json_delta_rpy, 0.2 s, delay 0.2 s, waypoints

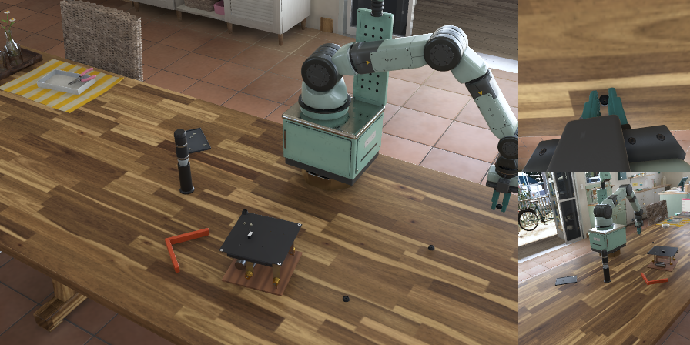R -61 532 37, 0 0 -100, 13 -99 0, 18. Camera 1576 809 1263, -67 -47 -58, -55 83 -4

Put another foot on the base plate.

{"arm": {"position": {"x": 74.1, "y": -39.4, "z": 43.2}, "rotation": {"roll": 0.1, "pitch": 0.3, "yaw": 0.3}, "grip": 0.12}}
